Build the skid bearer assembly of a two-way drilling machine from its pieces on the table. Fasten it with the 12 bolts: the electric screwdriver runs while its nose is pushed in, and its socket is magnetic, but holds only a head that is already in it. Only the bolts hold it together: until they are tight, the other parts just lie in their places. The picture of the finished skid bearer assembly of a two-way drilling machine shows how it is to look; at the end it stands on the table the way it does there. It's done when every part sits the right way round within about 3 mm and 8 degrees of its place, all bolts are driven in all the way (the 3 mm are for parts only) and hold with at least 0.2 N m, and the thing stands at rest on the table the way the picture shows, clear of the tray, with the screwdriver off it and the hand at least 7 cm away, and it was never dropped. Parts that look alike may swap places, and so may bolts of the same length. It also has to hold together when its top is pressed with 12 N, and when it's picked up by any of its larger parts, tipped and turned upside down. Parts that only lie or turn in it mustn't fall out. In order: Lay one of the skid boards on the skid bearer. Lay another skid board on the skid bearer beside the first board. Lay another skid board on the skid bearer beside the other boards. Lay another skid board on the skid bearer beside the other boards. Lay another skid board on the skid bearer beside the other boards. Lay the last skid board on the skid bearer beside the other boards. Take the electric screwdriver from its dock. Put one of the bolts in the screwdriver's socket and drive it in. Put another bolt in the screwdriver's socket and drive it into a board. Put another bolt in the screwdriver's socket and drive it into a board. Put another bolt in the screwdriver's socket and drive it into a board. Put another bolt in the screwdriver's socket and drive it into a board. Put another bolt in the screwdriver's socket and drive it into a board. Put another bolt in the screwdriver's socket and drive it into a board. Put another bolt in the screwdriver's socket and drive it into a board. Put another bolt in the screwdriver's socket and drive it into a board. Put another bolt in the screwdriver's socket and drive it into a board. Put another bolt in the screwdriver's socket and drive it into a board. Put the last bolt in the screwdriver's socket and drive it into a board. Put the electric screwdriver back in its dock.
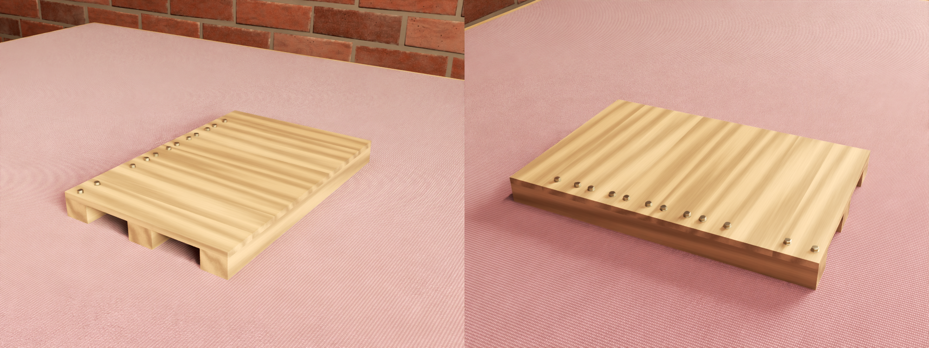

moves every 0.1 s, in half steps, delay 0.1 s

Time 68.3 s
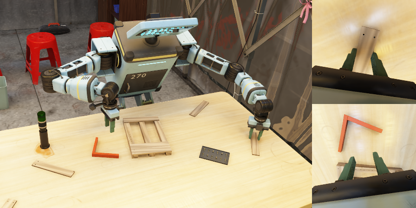C533 R466762592500600500446500584045e393713615 L665789627500600500599500484038e636723698

R506494505500466500500 L498476499
R509492509500446500500e507492494 L495466502500498500500
R513488510500426500500 L485460508500488500500
R516486514500410500500 L469460514500476500500
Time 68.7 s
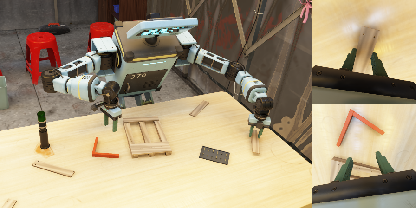C533 R468761593500600500427500568058e394712614 L664784627500600500599500484038e637721699

R517486515500404500500 L449470520500464500500
R517486515500402500500 L429480524499450502500
R517484515500400500500e514492489 L416490529501438503500
R517484515500402500500 L409496530501432503500
